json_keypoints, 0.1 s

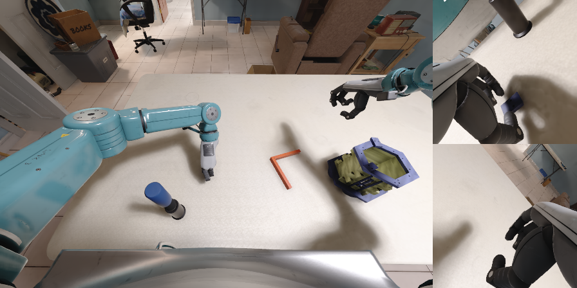R 535 -404 190, -1 0 -100, 99 16 -1, 17, tips 17 25 107, 17 70 108, 6 44 74. L 406 33 9, 0 0 -100, 100 9 0, 19, tips 17 -24 106, 17 -71 108, 6 -44 74. Base. Head 0 55. Camera 168 0 524, 57 0 -82, 0 -100 0
{"right": {"points": [536.1, -403.8, 310.2, 516.9, -407.0, 190.4, 553.5, -401.0, 190.1], "thumb": [17.5, 24.6, 106.8], "index": [17.3, 69.6, 107.6], "middle": [6.1, 43.8, 74.4]}, "left": {"points": [405.5, 33.5, 128.6, 425.0, 34.8, 8.6, 386.5, 31.2, 8.6], "thumb": [17.0, -23.6, 106.1], "index": [16.8, -70.7, 107.6], "middle": [6.5, -43.9, 73.7]}, "base": [0.0, 0.0, 0.000], "head": [0.002, 0.961]}

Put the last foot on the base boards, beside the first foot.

{"right": {"points": [536.1, -403.9, 310.2, 517.0, -407.0, 190.3, 553.3, -401.1, 190.1], "thumb": [17.4, 24.6, 106.8], "index": [17.3, 69.7, 107.6], "middle": [6.2, 43.7, 73.9]}, "left": {"points": [405.5, 33.4, 124.6, 424.9, 34.8, 4.6, 386.6, 31.2, 4.6], "thumb": [16.8, -23.4, 105.9], "index": [16.7, -70.7, 107.5], "middle": [6.5, -43.9, 73.8]}, "base": [0.0, 0.2, 0.000]}
